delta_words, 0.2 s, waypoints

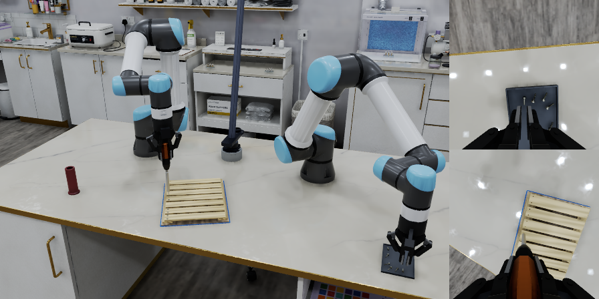R -235 693 1511, 1 100 -2, 95 -1 31, 30. L 536 854 1083, -1 100 0, -91 -1 42, 8. Camera 905, -1 41 91, 100 2 0

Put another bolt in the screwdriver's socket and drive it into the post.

R down 4 away 1 close 9 L right 1 down 11 tipaway 0 open 1
